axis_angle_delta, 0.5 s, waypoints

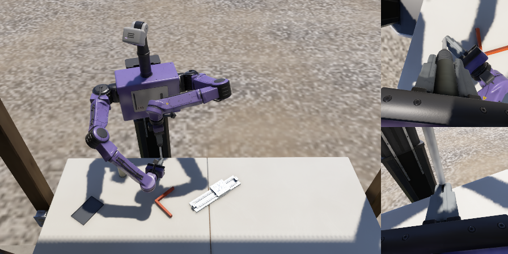R 350 -4 121, -85 46 -28, 48 88 -1, 2. L 340 1 289, 0 0 -100, 100 1 0, 29. Base. Camera 1498 -99 1486, -70 16 -70, 24 97 -2

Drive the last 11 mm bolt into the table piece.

right position: 0.0 0.0 0.1; rotation: 0.69 0.72 0.06 0.1; gripper: 0.0
left position: 0.0 0.0 0.0; rotation: 0.01 0.00 -1.00 3.4; gripper: 0.0
